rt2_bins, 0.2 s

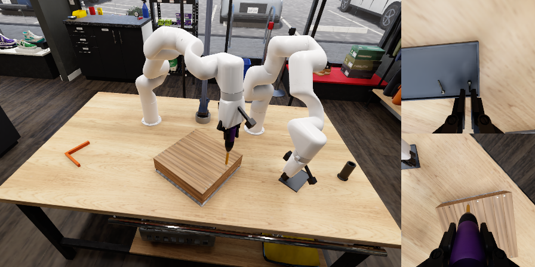R 500 150 300, 10 10 -99, 69 -73 0, 36. L 454 440 42, -13 -12 -98, 69 -73 0, 8. Camera 1147 87 807, -78 -7 -63, -11 99 3

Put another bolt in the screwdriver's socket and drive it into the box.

0 128 129 125 128 128 128 255 128 128 128 128 128 128 229
